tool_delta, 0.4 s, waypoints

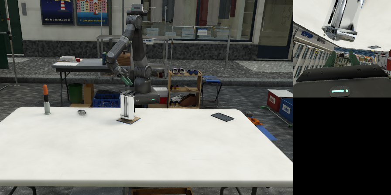R -114 494 1843, 62 53 -58, 49 32 81, 42. Base. Camera 1518, 1 31 95, 100 -2 0

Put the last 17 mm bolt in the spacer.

R460538548476497455510 B500500500
